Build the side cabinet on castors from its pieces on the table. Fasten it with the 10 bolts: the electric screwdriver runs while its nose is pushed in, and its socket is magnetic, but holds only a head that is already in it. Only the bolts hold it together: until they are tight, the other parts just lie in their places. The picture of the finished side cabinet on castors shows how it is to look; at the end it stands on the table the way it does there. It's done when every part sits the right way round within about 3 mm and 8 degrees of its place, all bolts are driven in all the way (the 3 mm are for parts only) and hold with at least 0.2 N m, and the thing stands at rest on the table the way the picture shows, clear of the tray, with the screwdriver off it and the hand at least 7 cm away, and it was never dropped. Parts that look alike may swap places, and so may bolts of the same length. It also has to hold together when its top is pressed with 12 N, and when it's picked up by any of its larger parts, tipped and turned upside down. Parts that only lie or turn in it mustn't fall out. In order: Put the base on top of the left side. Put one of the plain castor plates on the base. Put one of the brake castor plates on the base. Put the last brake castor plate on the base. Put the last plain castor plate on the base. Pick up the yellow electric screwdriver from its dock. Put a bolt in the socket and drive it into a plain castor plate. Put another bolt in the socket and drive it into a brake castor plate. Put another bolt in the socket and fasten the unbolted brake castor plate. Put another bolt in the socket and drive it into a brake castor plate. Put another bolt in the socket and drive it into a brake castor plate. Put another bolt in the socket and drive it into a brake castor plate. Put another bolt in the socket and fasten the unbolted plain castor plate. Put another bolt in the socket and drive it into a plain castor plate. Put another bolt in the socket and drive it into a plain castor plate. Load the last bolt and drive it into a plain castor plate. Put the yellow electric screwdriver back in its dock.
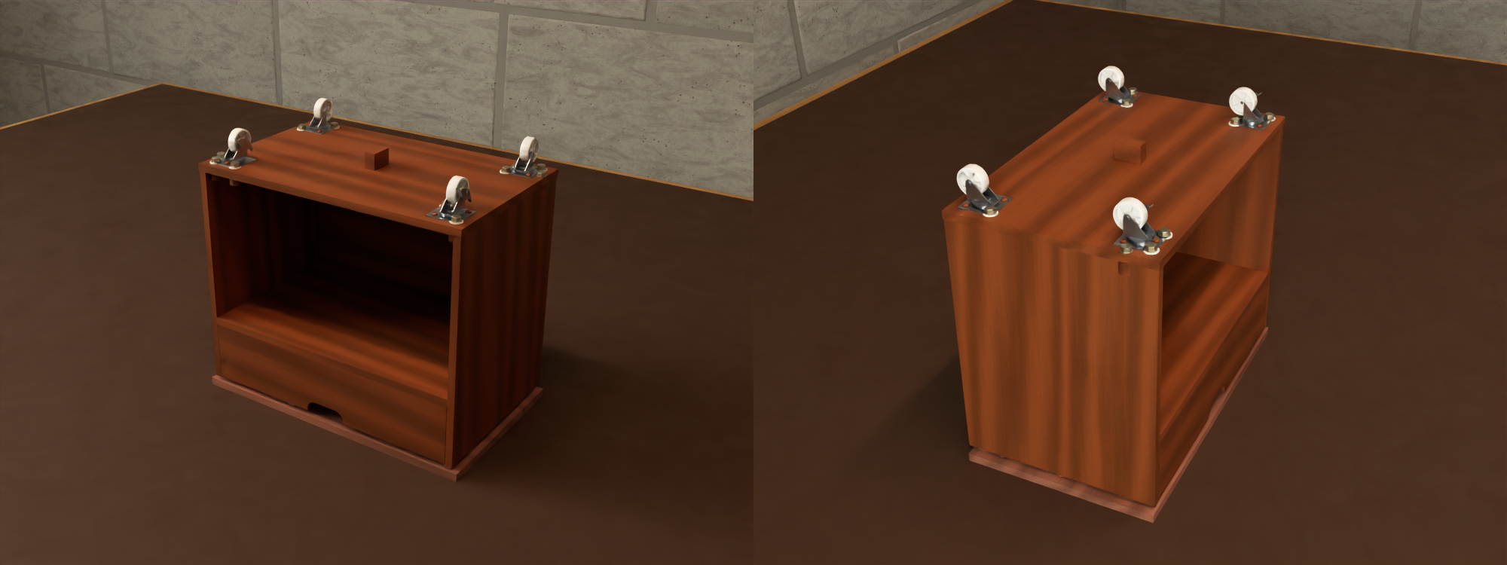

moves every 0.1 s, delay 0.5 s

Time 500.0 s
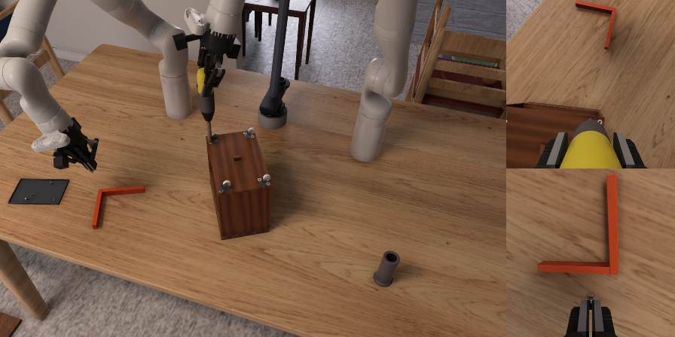C545 R399706457526596510404527492002e390588515 L476650466470595491469499595037e578569477

R548486492490475486500 L501505500
R547485491490475486500
R547485490489475486500
R547486490488476486500
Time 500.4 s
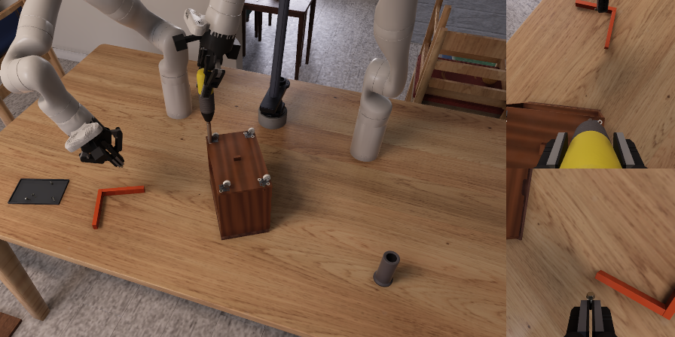C545 R417700454536592513419538456002e389590512 L476651466470595491469499595037e578569477

R547487491487477485500
R548489492487477485500
R548491491486478485500
R549495492485479485500
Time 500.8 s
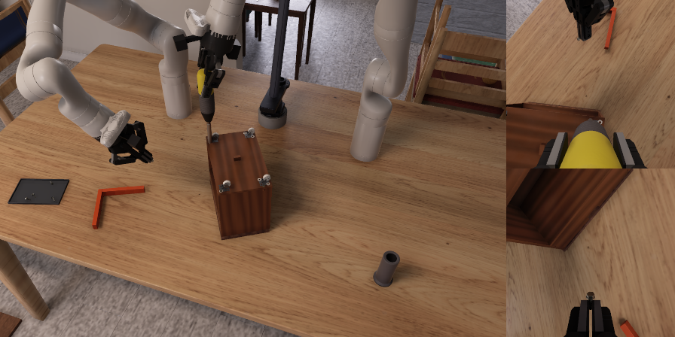C545 R440692450549585519456542421002e386595507 L476651466470595491468499595037e578569477

R547499493485480485500
R540505495487483487500
R529510497490488490500
R516512498494494494500e495520489
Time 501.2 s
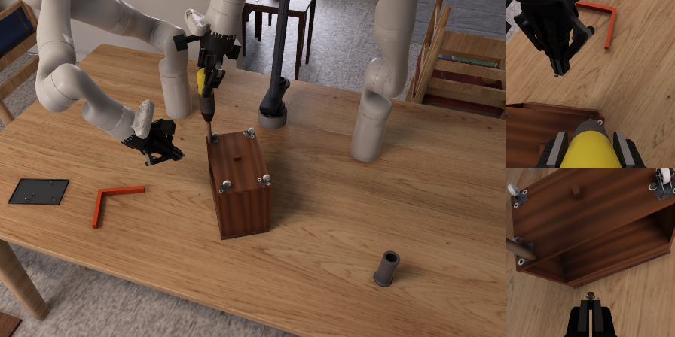C545 R458687447558578522492533406002e386603498 L476651466470595491469499595037e578569477

R506511500498497497500
R499507500499500499500
R499504500
hold
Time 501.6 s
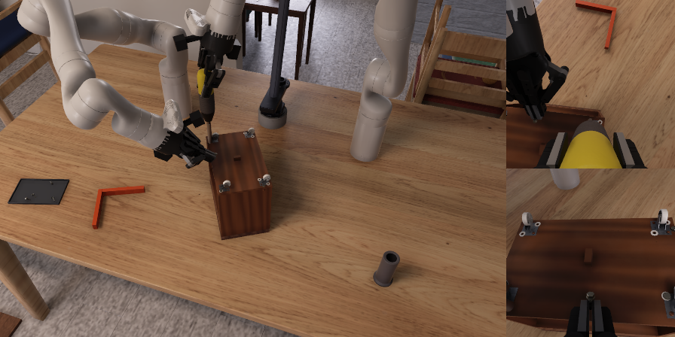C545 R480686444567569527530507405002e386614488 L476651466470595491469499595037e578569477

hold
hold
hold
hold
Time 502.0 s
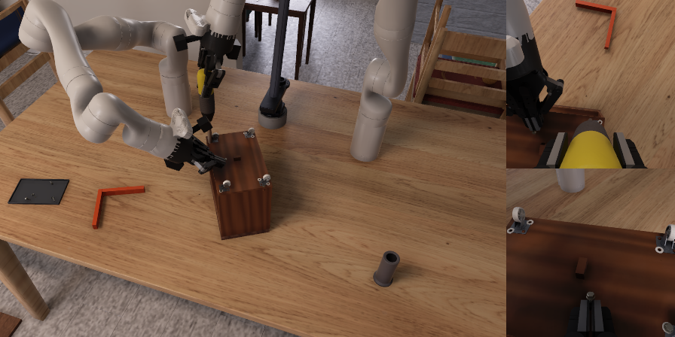C545 R485690443569567527536500407002e385620484 L476651466470595491469499595037e578569477

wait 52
L501503499
L501501499
L501498499
L501495500
L501489500
L502480500500499500500
R499501500 L505474496499494502500
R499499500 L510475492499489505500
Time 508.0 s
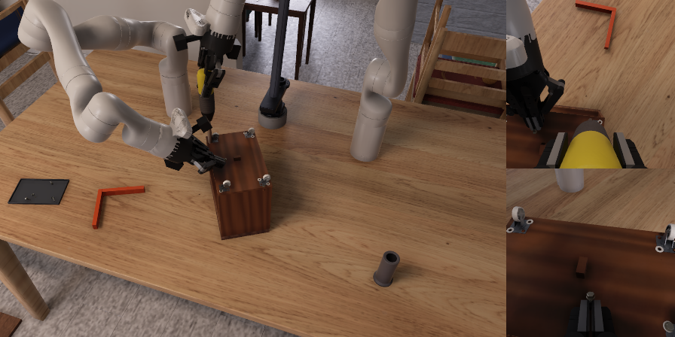C545 R485690443570567527536500407002e385620485 L476650466470595491469499595037e578569477

R498495499501500498500 L519476485498483509500
R497491499502500494500 L527480481498479511500
R494490498505500488500 L532486477499478512500
R493490497507500483500 L533492474500478513500
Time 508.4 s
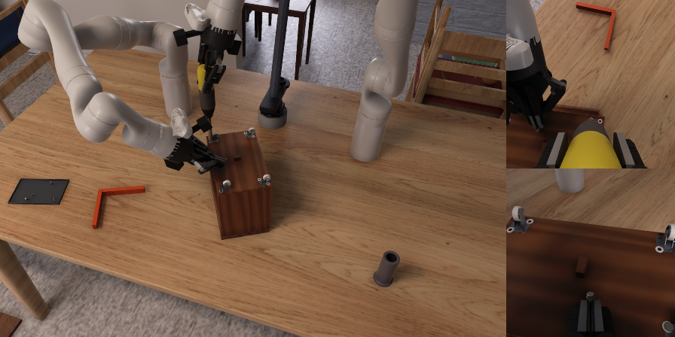C545 R485690443570567527536500407002e385620485 L476646466470595491468499595037e579569478

R492493498506500484500 L529500475500480512500
R496495499504500488500 L523504479500483511500
R498498499502500494500 L516506485500488508500
L509505491500492505500
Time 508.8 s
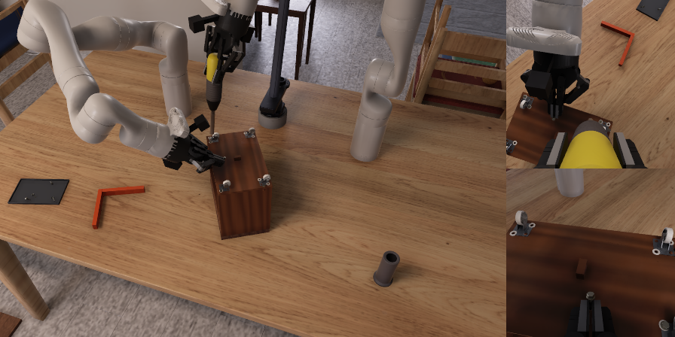C545 R484688443572563528536500407002e383621485 L484637461462591481447496585037e591565492

L504502497500496502500
R500500499
hold
R500500500
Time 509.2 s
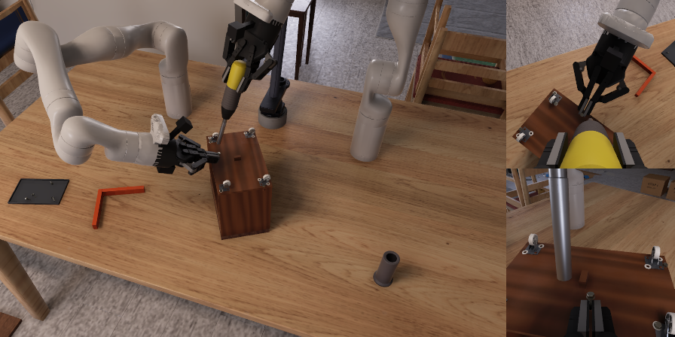C545 R481685442584545532536500407002e375635484 L496637450454583468426484566037e601564515

hold
hold
hold
hold
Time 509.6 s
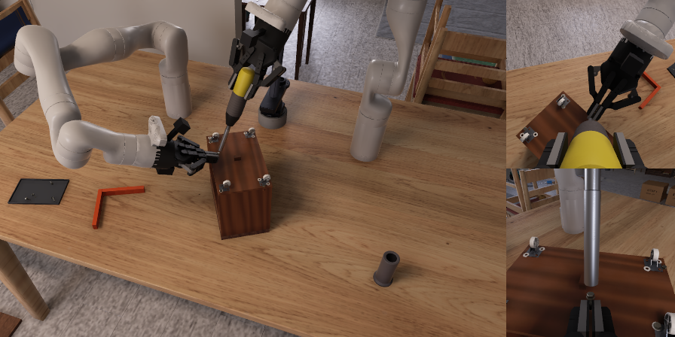C545 R481685442584543532536500407002e375636483 L499638448453581465422481560037e602565519

hold
hold
hold
L500499500
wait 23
R501499501
R501498501
R501498501
R501498500
R502497500
R502496500
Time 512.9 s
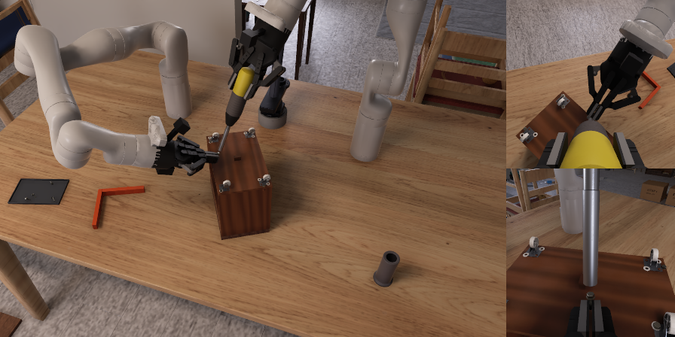C545 R481685442584543532536500407002e375636483 L499638448453581465422481560037e602565519

R501496501
R501496501
R501496501
R501495500
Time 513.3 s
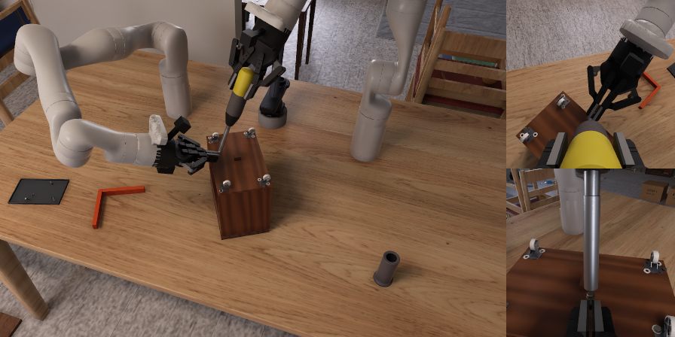C545 R481684442584543532536500407002e375636483 L499638448453581465422481560037e602565519

R502495500
R502494500
R502494501
R502494501
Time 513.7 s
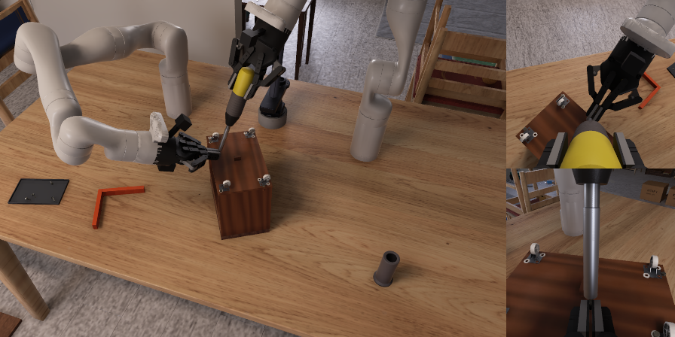C545 R482683442584543532536500407002e376635484 L499638448453581465422481560037e602565519

hold
R502496500
R502497500
R502498500
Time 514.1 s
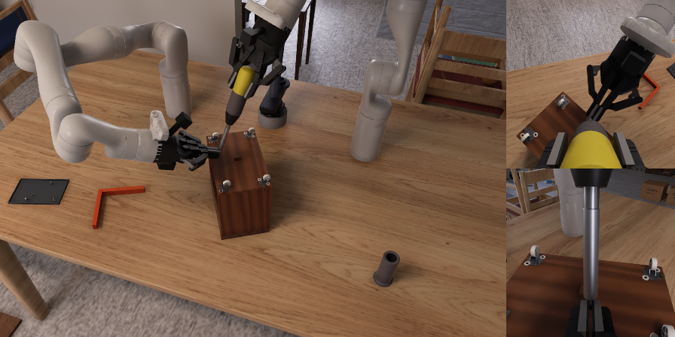C545 R482681442584544532536500407002e376634484 L499637448453581464422481560037e602565519

R501500500
hold
R500500500
R500500501
